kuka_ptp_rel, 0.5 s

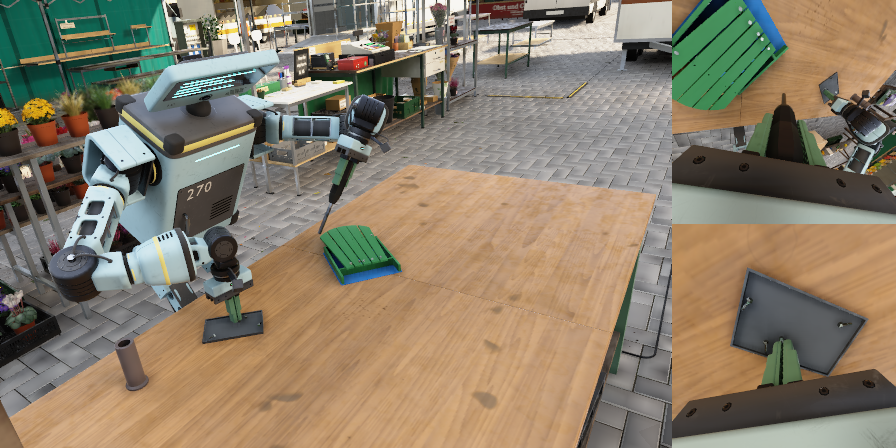R joints 81 54 -70 120 -114 90 73, 416 -246 775, 0 0 -100, -19 -98 0, 2. L joints 108 38 -61 92 -70 97 59, 503 135 1023, -22 -47 -86, 6 -88 47, 33. Torso joints 388. Base. Camera 1285 -902 1484, -56 72 -41, 81 58 -9

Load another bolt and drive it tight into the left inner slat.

R: PTP_REL {A1 1.24, A2 0.33, A3 1.04, A4 1.19, A5 1.73, A6 1.69, A7 0.49}
R: GRIP(0.3)
L: GRIP(0.0)
